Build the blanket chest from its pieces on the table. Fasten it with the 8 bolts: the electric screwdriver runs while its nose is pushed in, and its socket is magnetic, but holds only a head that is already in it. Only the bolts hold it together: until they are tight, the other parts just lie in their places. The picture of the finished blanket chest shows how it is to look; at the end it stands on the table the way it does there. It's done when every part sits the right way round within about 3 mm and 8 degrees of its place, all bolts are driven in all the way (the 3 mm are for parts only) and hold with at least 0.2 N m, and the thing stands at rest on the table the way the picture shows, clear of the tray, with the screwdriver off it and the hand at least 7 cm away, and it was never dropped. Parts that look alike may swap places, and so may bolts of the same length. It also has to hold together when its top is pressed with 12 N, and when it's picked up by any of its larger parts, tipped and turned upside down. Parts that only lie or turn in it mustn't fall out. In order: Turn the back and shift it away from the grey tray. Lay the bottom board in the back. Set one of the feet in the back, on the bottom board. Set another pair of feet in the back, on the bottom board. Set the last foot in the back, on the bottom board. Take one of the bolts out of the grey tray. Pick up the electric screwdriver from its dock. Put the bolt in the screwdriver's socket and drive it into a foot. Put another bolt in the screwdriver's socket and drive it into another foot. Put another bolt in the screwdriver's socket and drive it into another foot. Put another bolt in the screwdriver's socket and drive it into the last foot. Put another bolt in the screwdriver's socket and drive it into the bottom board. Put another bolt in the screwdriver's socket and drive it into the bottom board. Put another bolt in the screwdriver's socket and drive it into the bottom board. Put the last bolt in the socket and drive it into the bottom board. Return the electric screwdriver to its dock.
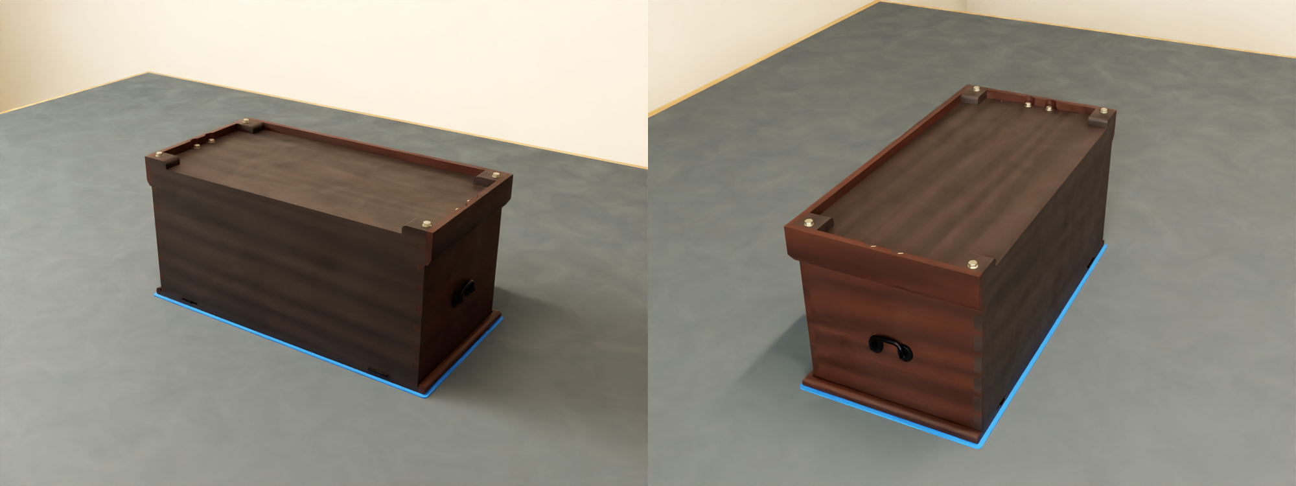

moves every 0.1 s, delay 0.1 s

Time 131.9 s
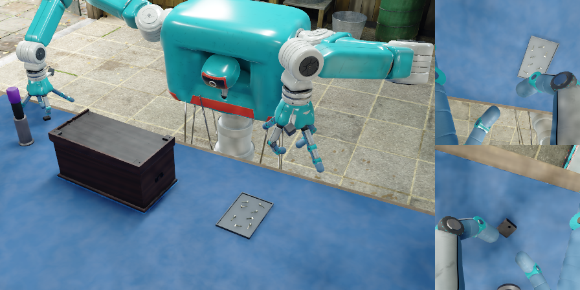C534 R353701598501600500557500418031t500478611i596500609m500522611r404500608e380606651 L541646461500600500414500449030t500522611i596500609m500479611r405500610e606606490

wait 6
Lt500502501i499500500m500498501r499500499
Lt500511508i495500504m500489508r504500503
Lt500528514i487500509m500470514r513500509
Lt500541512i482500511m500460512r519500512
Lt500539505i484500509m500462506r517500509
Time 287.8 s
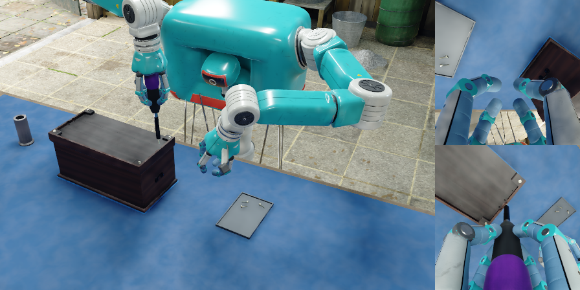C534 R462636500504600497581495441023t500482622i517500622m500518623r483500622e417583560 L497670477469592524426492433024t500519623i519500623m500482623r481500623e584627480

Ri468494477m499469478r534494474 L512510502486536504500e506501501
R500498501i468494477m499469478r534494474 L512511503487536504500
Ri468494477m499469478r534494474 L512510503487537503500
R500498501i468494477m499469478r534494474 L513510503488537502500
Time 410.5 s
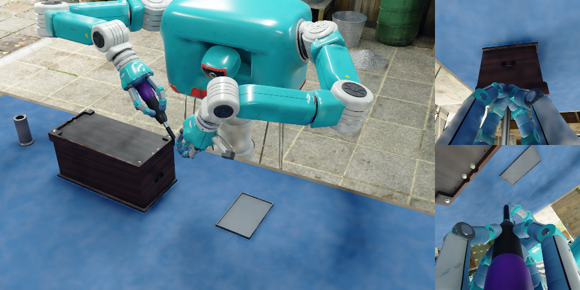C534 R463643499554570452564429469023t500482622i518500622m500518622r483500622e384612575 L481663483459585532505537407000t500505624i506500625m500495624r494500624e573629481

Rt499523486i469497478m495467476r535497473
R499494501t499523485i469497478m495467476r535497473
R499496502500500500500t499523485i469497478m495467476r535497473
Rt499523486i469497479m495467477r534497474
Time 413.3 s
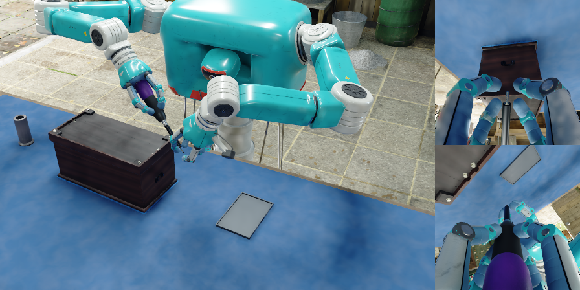C534 R462641499554569452563429469023t500482622i518500622m500518622r483500622e383611576 L482662482458585531505537407024t500519623i519500623m500481623r481500623e573629480

R490489509501501501500t499523485i469497478m495467476r534497474 L515495492499501499500
R484484513503502502500t499524485i469497478m495467477r534497474 L523493489497503498500
R477482516506503502500t499524485i469497478m495467477r535497474 L530491486495504498500
R471481518508504503500t499523485i469497478m495467476r535497473 L537489484492506496500
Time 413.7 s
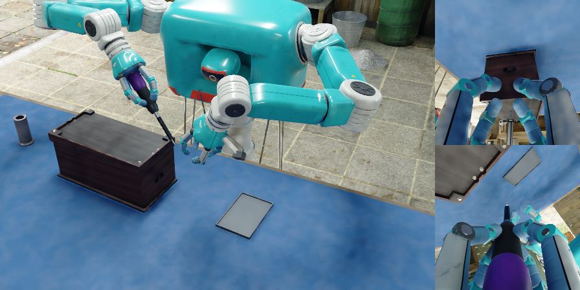C534 R456637503552572453564431465023t500482622i518500622m500518622r483500622e381609580 L489660478461587530503534406024t500519623i519500623m500481623r481500623e578628480

R467482518509505505500t499523485i469497478m495467476r535497473 L542487483490509494500
R465483519511506506500t499523486i469497478m495467477r534497474e495483519 L545486484489511493500
R464484519512506506500t499524485i469497478m495467477r534497474 L547486485489512492500
R464487518512507506500t499524485i469497478m495467477r535497474 L548485486488513491500
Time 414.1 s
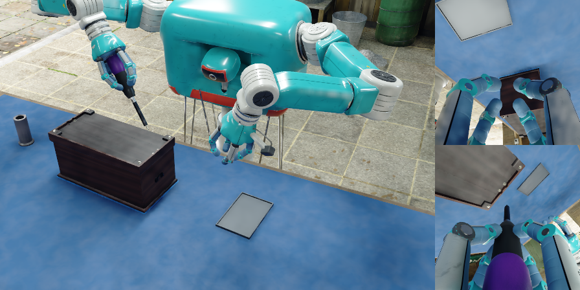C534 R441630511543582461565442450023t500482622i518500622m500518622r483500622e378603589 L508655470472594521492519402024t500519623i519500623m500481623r481500623e588622482

R464491518512508507500t499523485i469497478m495467476r535497473 L548486487488514490500
R463492517512508508500t499523485i469497478m495467476r535497473 L546485488489514490500
R464492517512508508500t499523485i469497478m495467477r534497474 L544485491490513490500
R464495516512509508500t499524485i469497478m495467477r534497474e501489509 L537487493492511491500
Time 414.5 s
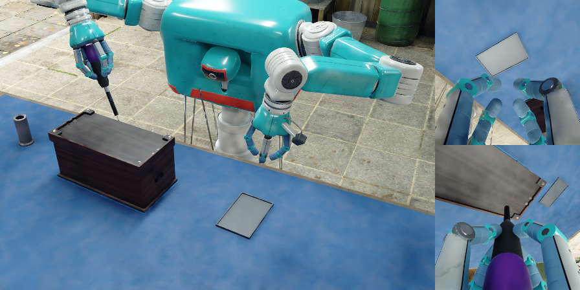C534 R425627519530592473564460434023t500482622i518500622m500518622r483500622e377598595 L529649463489599508473505404024t500519623i519500623m500481623r481500623e599615485

R465497515512509509500t499524485i469497478m495467477r535497474 L528491495494509493500
R465499515511509509500t499523485i469497478m495467476r535497473 L518493497496506495500
R466503515510509509500t499523485i469497478m495467476r535497473 L510495499498503497500
R469508513509509509500t499523485i469497478m495467477r534497474 L504497500
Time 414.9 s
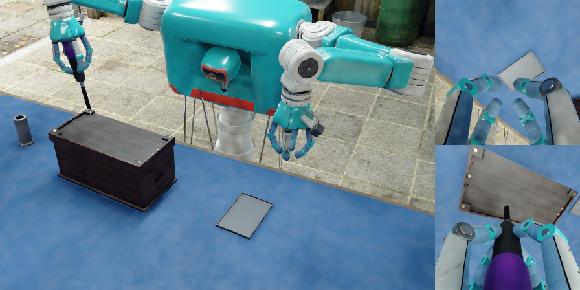C534 R409627526515598487557480420023t500482622i518500622m500518622r483500622e378595599 L540647461499600501462500407024t500519623i519500623m500481623r481500623e605611488

R473511511508508508500t499524485i469497478m495467477r534497474
R479513509506506507500t499524485i469497478m495467477r535497474
R485513507504504505500t499523485i469497478m495467476r535497473
R492511505503502503500t499523485i469497478m495467476r535497473
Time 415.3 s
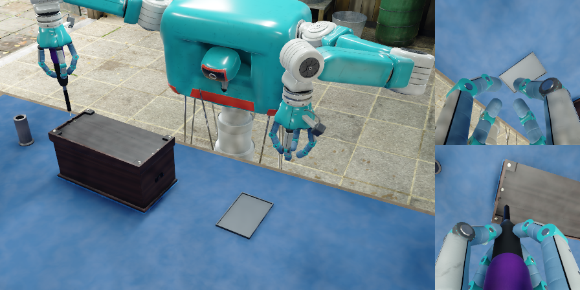C534 R397634530503600496550495413023t500482622i518500622m500518622r483500622e377596600 L541646461500600500462500408024t500519623i519500623m500481623r481500623e606611488

R497506502t499524485i469497478m495467476r535497473
R500502501t499524485i469497478m495467477r534497474
Rt499524485i469497478m495467477r534497474
Rt499523485i469497478m495467476r535497473
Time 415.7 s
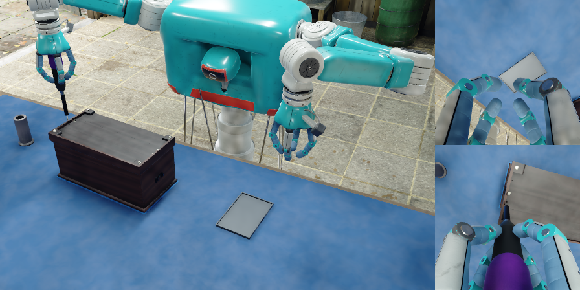C534 R396637531501600498549498413023t500482622i518500622m500518622r483500622e376597601 L541646461499600500462500408024t500519623i519500623m500481623r481500623e606611488

Rt499523485i469497478m495467476r535497473
Rt499524485i469497478m495467476r535497473
Rt499524485i469497478m495467477r534497474
Rt499524485i469497478m495467476r534497474
Rt499523485i469497478m495467476r535497473
Rt499523485i469497478m495467476r535497473
Rt499524485i469497478m495467476r535497473
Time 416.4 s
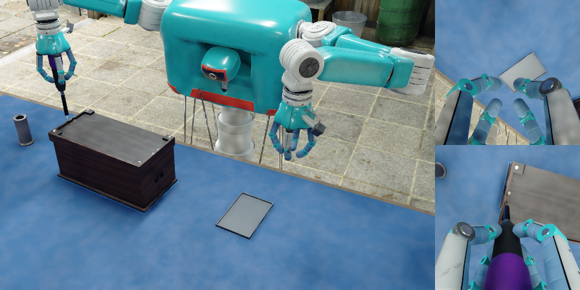C534 R396637531501600498549498413023t500482622i518500622m500518622r483500622e376597601 L541646461499600500462500408024t500519623i519500623m500481623r481500623e606611488

Rt499524485i469497478m495467476r534497474
Rt499524485i469497478m495467476r534497474
Rt499523485i469497478m495467476r535497474
Rt499523485i469497478m495467476r535497473
Rt499524485i469497478m495467476r535497473
Rt499524485i469497478m495467477r535497474
Rt499524485i469497478m495467476r534497474
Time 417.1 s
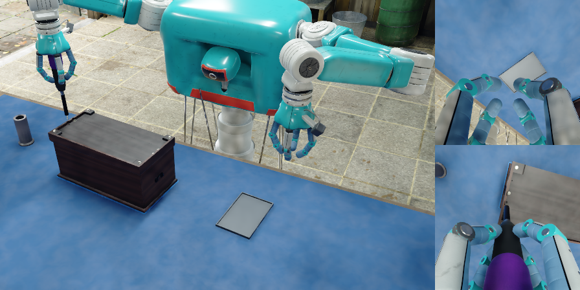C534 R396637531501600498549498413023t500482622i518500622m500518622r483500622e376597601 L541646461499600500462500408024t500519623i519500623m500481623r481500623e606611488

Rt499523485i469497478m495467476r534497474
Rt499523485i469497478m495467476r535497473
Rt499524485i469497478m495467476r535497473
Rt499524485i469497478m495467477r535497474
Rt499524485i469497478m495467476r534497474
Rt499523485i469497478m495467476r534497474
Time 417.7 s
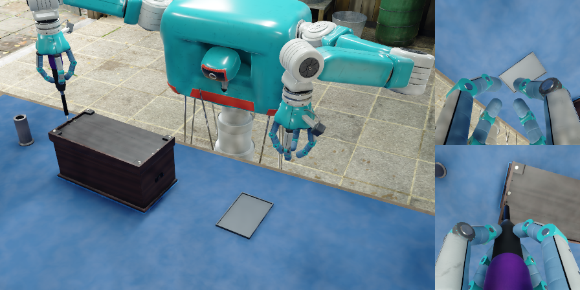C534 R396637531501600498549498413023t500482622i518500622m500518622r483500622e376597601 L541646461499600500462500408024t500519623i519500623m500481623r481500623e606611488

Rt499523485i469497478m495467476r535498474
Rt499524485i469497478m495467476r535498473
Rt499524485i469497478m495467477r535498474
Rt499524485i469497478m495467476r534497474
Rt499523485i469497478m495467476r534498474
Rt499523485i469497478m495467476r535498474
Rt499524485i469497478m495467476r535498473
Rt499524485i469497478m495467477r535498474
Rt499524485i469497478m495467476r534498474
Rt499523485i469497478m495467476r534498474
Rt499523485i469497478m495467476r535498474
Rt499524485i469497478m495467476r535498474
Rt499524485i469497478m495467476r535498474
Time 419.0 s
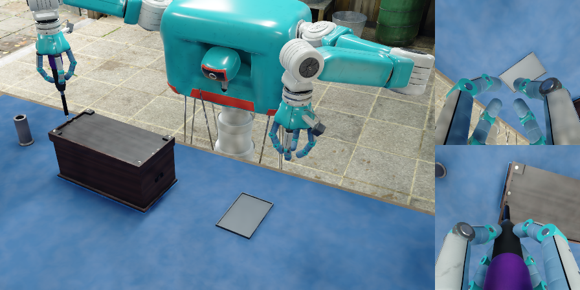C534 R396637531501600498549498413023t500482622i518500622m500518622r483500622e376597601 L541646461499600500462500408024t500519623i519500623m500481623r481500623e606611488

Rt499524485i469497478m495467476r535498474
R500501502t499523485i469497478m495467476r534498474
R501505502t499523485i469497478m495467476r534498474
R501507502t499524485i469497478m495467476r535498474
R501505501t499524485i469497478m495467477r535498474
